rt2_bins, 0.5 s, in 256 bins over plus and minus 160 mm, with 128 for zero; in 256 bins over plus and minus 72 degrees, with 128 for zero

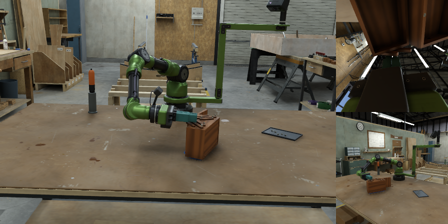R 529 53 140, 7 100 -6, -100 7 0, 6. Camera 1688 -30 473, -97 -1 -26, -1 100 3

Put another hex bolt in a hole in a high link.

0 128 128 126 128 128 128 255
